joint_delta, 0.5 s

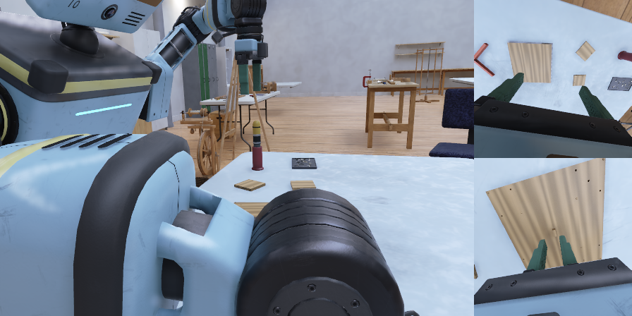R joints 120 45 -98 56 -85 82 -47, 630 -441 77, -1 1 -100, 84 -54 -1, 26. L joints 16 125 37 117 129 -90 43, 387 321 334, 0 1 -100, 0 100 1, 110. Torso joints 359. Base. Camera 648 -603 385, -31 92 -24, 95 31 -4

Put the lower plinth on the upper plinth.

R447480501459496452480500
